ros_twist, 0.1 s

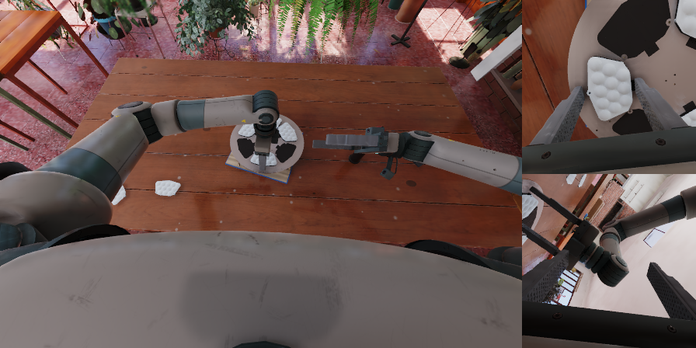R 432 -159 270, 0 100 1, -50 0 87, 120. L 490 7 73, 0 0 -100, 100 -9 0, 78. Base. Camera 117 1 704, 43 2 -90, 5 -100 0

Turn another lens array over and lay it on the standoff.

right_twist: {linear: {x: 0.000, y: 0.000, z: 0.000}, angular: {x: 0.00, y: 0.00, z: 0.00}}
right_gripper: {position: 0.120}
left_twist: {linear: {x: 0.004, y: 0.001, z: 0.011}, angular: {x: 0.00, y: 0.00, z: 0.00}}
left_gripper: {position: 0.078}
cmd_vel: {linear: {x: 0.000, y: 0.000}, angular: {z: 0.00}}
